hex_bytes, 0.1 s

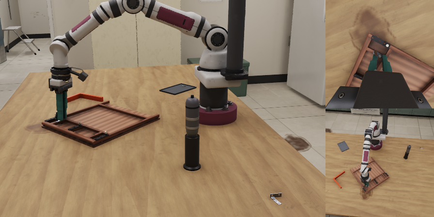R -364 458 1270, -8 100 -2, 30 4 95, 13. Camera 1254, -1 33 95, 100 2 0

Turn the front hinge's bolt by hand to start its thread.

7FC8047F880D7FB5FFD6D
